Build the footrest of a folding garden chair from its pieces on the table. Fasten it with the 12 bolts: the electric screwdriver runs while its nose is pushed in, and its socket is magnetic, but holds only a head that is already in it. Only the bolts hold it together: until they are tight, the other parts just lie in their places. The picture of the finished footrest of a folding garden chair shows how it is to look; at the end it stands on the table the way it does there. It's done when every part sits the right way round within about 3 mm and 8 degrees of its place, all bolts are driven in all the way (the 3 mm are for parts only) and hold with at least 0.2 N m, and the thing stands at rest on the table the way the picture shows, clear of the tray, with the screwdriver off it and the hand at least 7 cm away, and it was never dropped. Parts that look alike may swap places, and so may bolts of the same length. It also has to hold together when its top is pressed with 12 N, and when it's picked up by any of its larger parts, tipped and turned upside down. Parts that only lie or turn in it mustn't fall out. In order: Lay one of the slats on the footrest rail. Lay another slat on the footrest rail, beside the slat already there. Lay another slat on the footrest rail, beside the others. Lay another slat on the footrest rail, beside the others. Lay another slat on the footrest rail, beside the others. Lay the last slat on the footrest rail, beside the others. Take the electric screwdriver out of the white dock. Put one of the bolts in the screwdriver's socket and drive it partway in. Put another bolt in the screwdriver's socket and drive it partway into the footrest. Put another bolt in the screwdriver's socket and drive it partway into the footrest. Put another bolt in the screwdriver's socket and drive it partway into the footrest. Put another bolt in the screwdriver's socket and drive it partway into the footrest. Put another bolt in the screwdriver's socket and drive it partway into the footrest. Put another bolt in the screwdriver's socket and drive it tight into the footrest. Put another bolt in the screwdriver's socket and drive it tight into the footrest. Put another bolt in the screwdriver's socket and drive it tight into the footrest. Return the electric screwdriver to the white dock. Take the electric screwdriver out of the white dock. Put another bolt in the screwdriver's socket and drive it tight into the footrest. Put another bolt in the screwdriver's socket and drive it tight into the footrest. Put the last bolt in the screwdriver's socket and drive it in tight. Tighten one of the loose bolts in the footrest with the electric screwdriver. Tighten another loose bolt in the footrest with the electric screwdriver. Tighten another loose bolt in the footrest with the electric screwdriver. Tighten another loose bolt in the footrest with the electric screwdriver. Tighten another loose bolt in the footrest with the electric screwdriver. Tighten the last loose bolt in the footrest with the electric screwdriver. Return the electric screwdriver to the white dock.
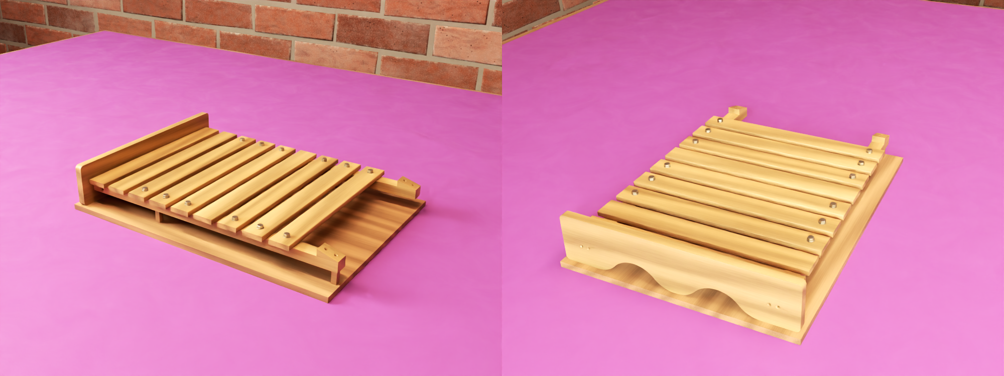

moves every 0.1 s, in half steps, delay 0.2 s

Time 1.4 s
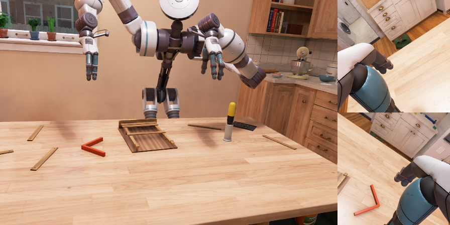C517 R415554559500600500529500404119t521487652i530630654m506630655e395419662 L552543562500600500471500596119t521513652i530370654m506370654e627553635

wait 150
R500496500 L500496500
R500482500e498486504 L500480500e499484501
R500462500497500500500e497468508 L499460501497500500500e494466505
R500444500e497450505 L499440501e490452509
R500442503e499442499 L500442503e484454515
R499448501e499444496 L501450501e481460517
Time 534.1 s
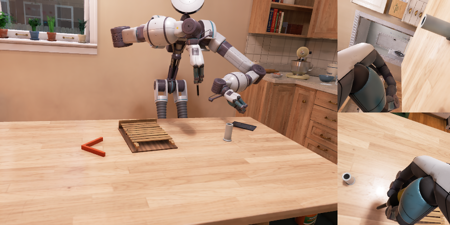C517 R537555592513590542508541409020t522539653i533578654m509580654e426513652 L622607629564573474489542590000t524450633i528435635m509445588e668564747

R398526484495490497500 L523512523494474529500
R398522484493490498500e422504545 L524510524494474529500
R398524484492490500500 L524514524493474528500
R399526483490490501500 L524512521493472528500e502508520
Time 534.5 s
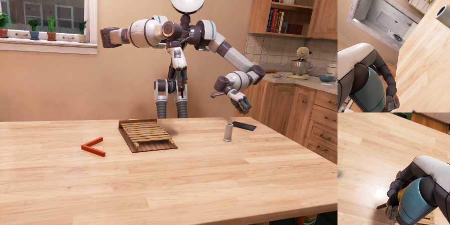C517 R516560589512591539515537408020t522539653i533578654m509580654e411515661 L627610634551584481464540584000t524450633i528435635m509445588e669566752

R402532483487490501500 L523514523494472527500
R405536483487490501500 L524512521493470525500
R405540483487490503500 L523516525493470525500
R405538483485488508500e449498545 L523514523493470525500
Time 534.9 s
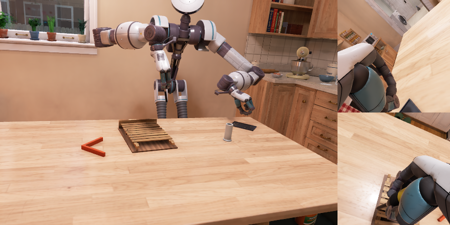C517 R496566585509594533522530407020t522539653i533578654m509580654e398516671 L631613639536592486442534574000t524450633i528435635m509445588e669569757

R406542487482486510500 L521514524493470522500
R408548490481486512500 L520516522493468522500
R414558491479484513500 L519516521493468522500
R423562488481484514500 L519516518495466521500e494516511
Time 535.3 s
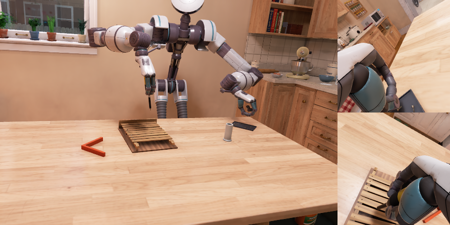C517 R476575582501597523529522407020t522539653i533578654m509580654e388517680 L635616643523597487422526557000t524450633i528435635m509445588e668572761

R435568491485488513500 L519516518493466519500
R451570493490494509500e483506520 L516518518495466518500
R468556497 L513518518495466518500
R483534496497498500500 L513518518495466518500
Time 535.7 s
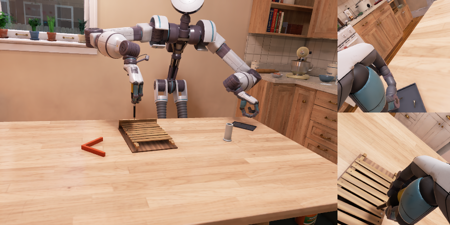C517 R461589580491599511536514408020t522539653i533578654m509580654e383518686 L638620647510598486408515536000t524450633i528435635m509445588e666576764

R494516500 L513522518493464517500
L513524518495466515500
L510528515497476511500
L509528510
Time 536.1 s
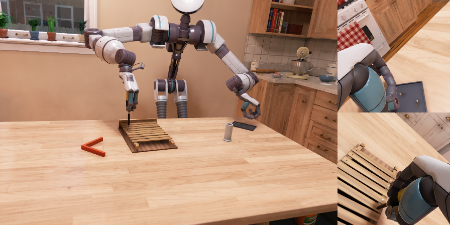C517 R458596579490599510537513408020t522539653i533578654m509580654e382519687 L640624650501599483401504512000t524450633i528435635m509445588e662581766

L504520504e501500504
hold
hold
hold
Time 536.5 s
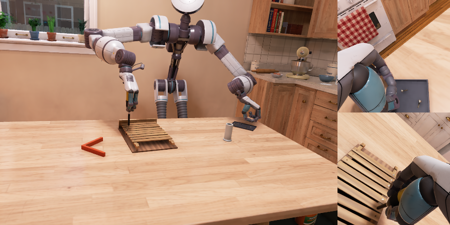C517 R458596579490599509537512408020t522539653i533578654m509580654e382519687 L642628652499598482400500505000t524450633i528435635m509445588e662582768

L501500501500498500500
hold
hold
hold
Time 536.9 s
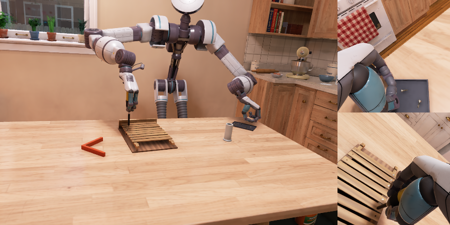C517 R458596579490599509537512408020t522539653i533578654m509580654e382519687 L642628652499598483400500504000t524450633i528435635m509445588e662582768

hold
hold
L500498500
hold
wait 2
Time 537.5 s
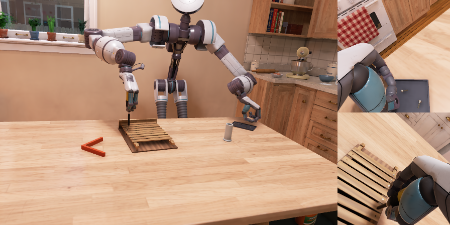C517 R458596579490599509537512408020t522539653i533578654m509580654e382519687 L642628652499598483400500504000t524450633i528435635m509445588e662582768

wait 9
R499498501
R494498505500498500500
R487498512500494500500
R483498517500494500500
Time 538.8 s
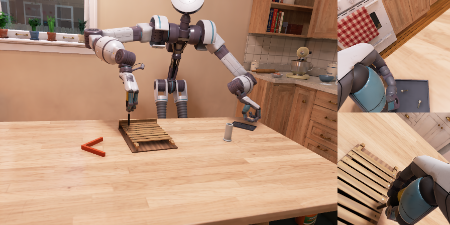C517 R457596579490599509537513408020t522539653i533578654m509580654e382519687 L642628652499598483400500504000t524450633i528435635m509445588e662582768

R483500517500494500500
R489502512500494500500
R493502507500494500500
R497502503500494500500t500523492
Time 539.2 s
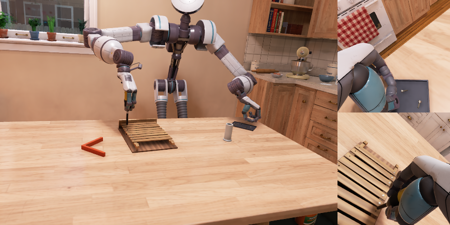C517 R454596583490599509541512410020t522539653i533578654m509580654e380518691 L642628652499598482400500504000t524450633i528435635m509445588e662582768

R499502501500494500500
R500504500500492500500
R500504500500492500500
R500504500500494500500
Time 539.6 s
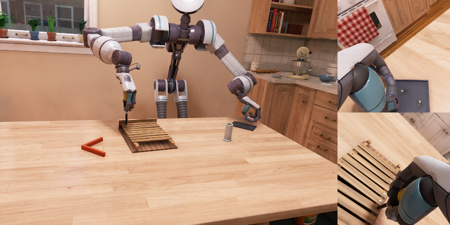C517 R454597583489599508545512411020t522539653i533578654m509580654e379518691 L642628652499598483400500504000t524450633i528435635m509445588e662582768

R500502500500494500500
R501502499500494500500
R501500499500494500500
R501498499500494500500t501523492
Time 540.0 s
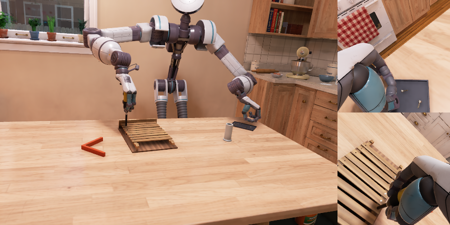C517 R454598583489599508549512414020t522539653i533578654m509580654e379519691 L642628652499598483400500504000t524450633i528435635m509445588e662582768

R500496497500494500500
R500498497500494500500
R501502499500494500500
R500502503500494500500
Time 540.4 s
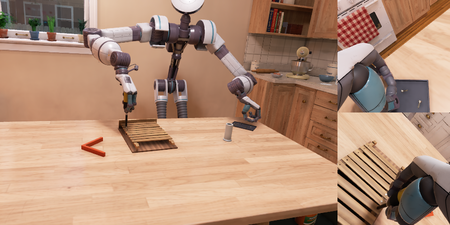C517 R454598582488599507553513416020t522539653i533578654m509580654e380519690 L642628652499598483400500504000t524450633i528435635m509445588e662582768

R497500505500494500500
R495500507500492500500
R497498505
R500496503500496500500
